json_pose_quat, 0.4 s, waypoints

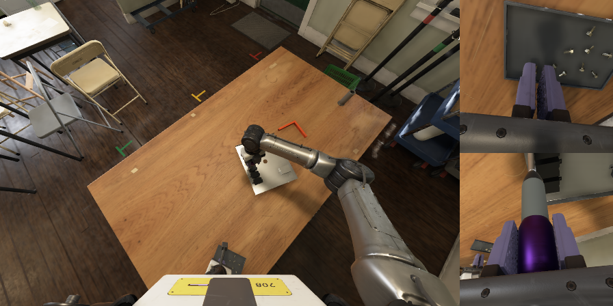R 437 -104 200, -24 -11 -96, 38 -93 1, 36. L -7 46 50, 5 -2 -100, -41 -91 0, 7. Base. Head 0 69. Camera 216 1 882, 36 0 -93, 0 -100 0
{"right": {"position": [0.437, -0.104, 0.200], "rotation": [0.031, 0.973, 0.190, -0.129], "gripper": 0.036}, "left": {"position": [-0.007, 0.046, 0.050], "rotation": [0.004, 0.977, -0.211, 0.027], "gripper": 0.007}, "base": [0.000, 0.000, 0.000], "head": [0.002, 1.200]}

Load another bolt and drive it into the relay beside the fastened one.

{"right": {"position": [0.438, -0.111, 0.196], "rotation": [0.025, 0.971, 0.192, -0.140], "gripper": 0.001}, "left": {"position": [-0.006, 0.043, 0.050], "rotation": [0.005, 0.977, -0.210, 0.027], "gripper": 0.009}}
